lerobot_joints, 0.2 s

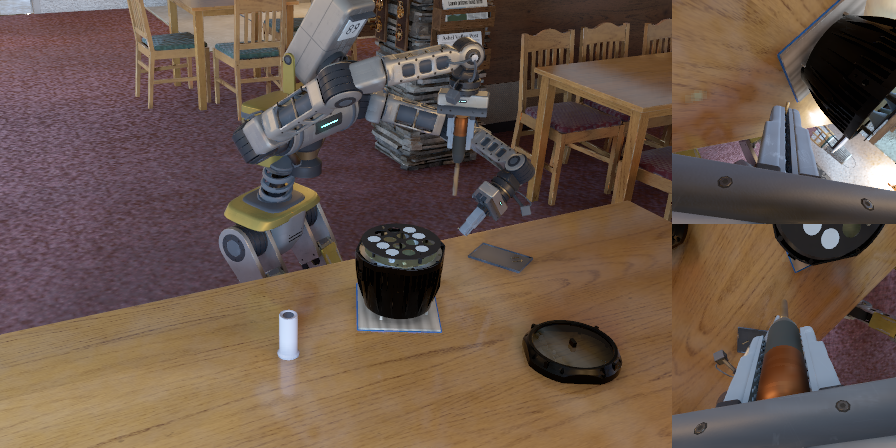R joints 128 2 -111 52 131 -100 115, 493 -20 382, 0 0 -100, -93 -37 0, 31. L joints 76 29 -80 64 126 -83 21, 493 66 126, -33 -67 -66, 0 -70 71, 2. Torso joints 352. Base. Camera 1213 -1585 991, -50 75 -44, 82 57 2
{"right_j1.pos": 128.4, "right_j2.pos": 1.9, "right_j3.pos": -110.6, "right_j4.pos": 51.9, "right_j5.pos": 130.9, "right_j6.pos": -100.4, "right_j7.pos": 114.8, "right_grip.pos": 28, "left_j1.pos": 75.7, "left_j2.pos": 29.0, "left_j3.pos": -79.6, "left_j4.pos": 63.8, "left_j5.pos": 125.5, "left_j6.pos": -82.6, "left_j7.pos": 21.4, "left_grip.pos": 2, "t1.pos": 351.7, "forward.pos": 0.0, "left.pos": 0.0, "turn_left.pos": 0.0}

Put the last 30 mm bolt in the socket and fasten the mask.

{"right_j1.pos": 128.5, "right_j2.pos": 1.9, "right_j3.pos": -110.6, "right_j4.pos": 51.9, "right_j5.pos": 130.9, "right_j6.pos": -100.5, "right_j7.pos": 114.8, "right_grip.pos": 0, "left_j1.pos": 74.1, "left_j2.pos": 27.7, "left_j3.pos": -77.9, "left_j4.pos": 60.9, "left_j5.pos": 131.3, "left_j6.pos": -82.7, "left_j7.pos": 33.5, "left_grip.pos": 0, "t1.pos": 351.8, "forward.pos": 0.0, "left.pos": 0.0, "turn_left.pos": 0.0}
